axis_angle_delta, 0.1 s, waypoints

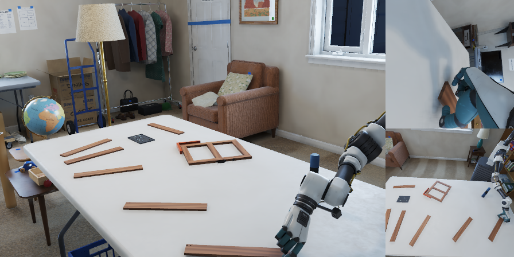R 447 -798 8, -9 -58 -81, 99 -16 0, 31, tips 16 15 107, 16 79 107, 6 44 74, -10 40 66, -22 39 59. Base. Camera 1407 -1051 692, -96 1 -29, 2 100 -4

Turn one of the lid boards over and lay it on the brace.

position: -0.1 0.0 -1.0; rotation: 0.30 -0.91 0.30 0.5; index: 0.0 0.0 0.0; middle: 0.0 0.0 0.0; ring: 0.0 0.0 0.0; little: 0.0 0.0 0.0
base: 0.0 0.0 0.0
